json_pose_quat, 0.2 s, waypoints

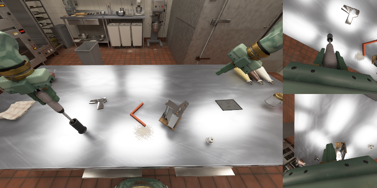R 566 -389 311, 34 32 -88, -60 -65 -47, 0. L 404 364 289, 0 0 -100, 33 -94 0, 34. Base. Head 0 46. Camera 162 0 575, 69 0 -72, 0 -100 0
{"right": {"position": [0.566, -0.389, 0.311], "rotation": [0.220, -0.903, 0.356, -0.101], "gripper": 0.000}, "left": {"position": [0.404, 0.364, 0.289], "rotation": [0.002, 0.986, 0.168, -0.002], "gripper": 0.034}, "base": [0.000, 0.000, 0.000], "head": [0.000, 0.807]}

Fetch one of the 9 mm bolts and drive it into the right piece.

{"right": {"position": [0.566, -0.390, 0.311]}, "left": {"position": [0.404, 0.362, 0.321], "rotation": [0.001, 0.986, 0.168, -0.002], "gripper": 0.024}, "head": [-0.002, 0.808]}
